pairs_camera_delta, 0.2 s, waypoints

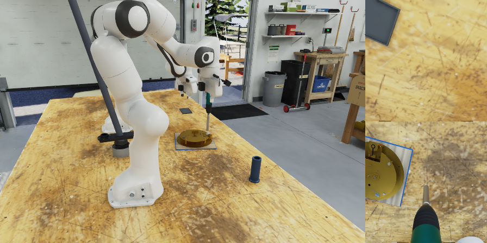R 129 -111 1218, 2 92 38, 32 36 -88, 29. L 20 -180 1780, -1 93 37, 62 29 -73, 60. Camera 654, 0 -93 -37

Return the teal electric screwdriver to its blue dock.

R: position x=+34 y=+12 z=-37 rotation rx=-0.2 ry=+0.3 rz=+0.0 grip=-28 | L: position x=+0 y=+0 z=+0
